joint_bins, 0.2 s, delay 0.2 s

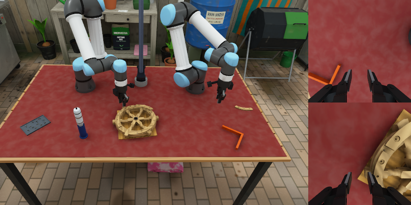R joints 31 -2 137 136 90 83, 305 -119 68, 1 -1 -100, 78 62 0, 37. L joints -39 -25 137 112 90 45, 367 494 161, 1 -1 -100, -99 11 -1, 37. Camera 1388 25 1001, -76 5 -65, 3 100 4

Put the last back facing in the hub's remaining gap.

128 128 128 128 128 128 111 102 136 128 136 128 99 110
